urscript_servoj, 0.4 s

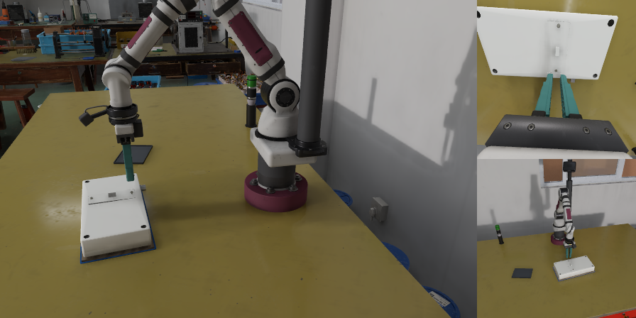R joints 1 28 110 -13 48 163, 375 -7 866, 0 0 -100, 6 -100 0, 15. Camera 314 918 1303, -20 -89 -41, -97 22 0
servoj([0.0181, 0.4952, 1.9261, -0.2219, 0.8421, 2.8476])
rq_move(209)

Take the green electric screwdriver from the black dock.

servoj([0.1396, 0.4188, 2.0357, -0.2660, 0.8454, 2.7013])
rq_move(117)
